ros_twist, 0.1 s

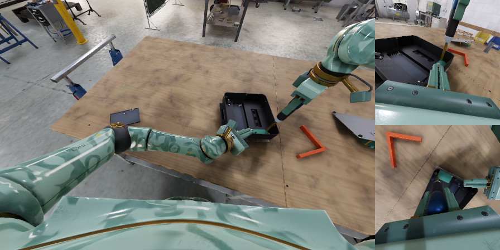R 456 -341 202, 0 0 -100, -62 79 0, 35. L 416 -233 92, 49 -84 -23, -87 -50 0, 2. Base. Head 3 58. Camera 159 4 538, 53 2 -85, 5 -100 0

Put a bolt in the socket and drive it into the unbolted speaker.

right_twist: {linear: {x: 0.000, y: 0.000, z: 0.020}, angular: {x: 0.00, y: 0.00, z: 0.00}}
right_gripper: {position: 0.025}
left_twist: {linear: {x: 0.000, y: 0.000, z: 0.000}, angular: {x: 0.00, y: 0.00, z: 0.00}}
left_gripper: {position: 0.000}
cmd_vel: {linear: {x: 0.000, y: 0.000}, angular: {z: 0.00}}
head: {pan: 0.00, tilt: 0.00}
